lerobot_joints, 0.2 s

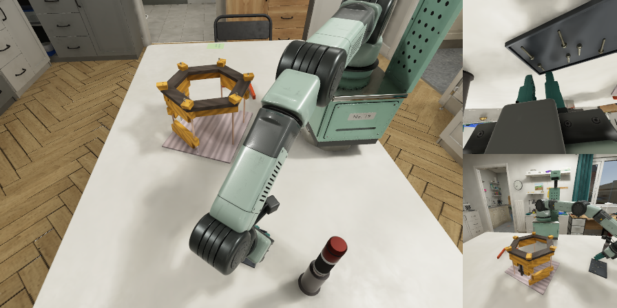R joints -51 85 2 40 1 90 5, 315 394 39, -40 -41 -82, 72 -69 -1, 20. Camera 395 648 584, -4 -70 -72, -100 7 -1
{"j1.pos": -51.2, "j2.pos": 84.9, "j3.pos": 2.0, "j4.pos": 39.9, "j5.pos": 1.3, "j6.pos": 90.3, "j7.pos": 5.2, "grip.pos": 21}

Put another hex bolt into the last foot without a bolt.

{"j1.pos": -51.2, "j2.pos": 85.0, "j3.pos": 2.0, "j4.pos": 39.8, "j5.pos": 1.3, "j6.pos": 90.2, "j7.pos": 5.2, "grip.pos": 12}
